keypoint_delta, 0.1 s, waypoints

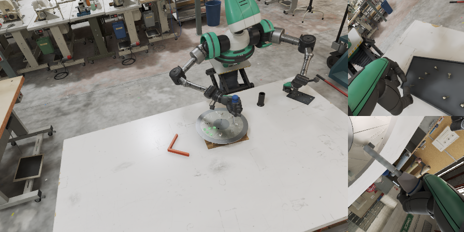R 239 884 972, 17 8 -98, 97 14 18, 0, tips 35 64 102, 20 37 69, 5 35 69, -9 31 65, -21 30 63. L 658 1051 1300, 0 100 0, 2 0 -100, 2, tips 17 -34 106, 18 -60 108, 7 -44 74, -10 -40 66, -21 -39 60. Base. Camera 1064, -8 66 75, 99 13 0

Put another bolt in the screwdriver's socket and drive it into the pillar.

R500499500500501501500502501t499502499i501507488m499508489r500509488l500510485 L499500501t500500500i500500500m500500499r500500499l500500500 B499500500
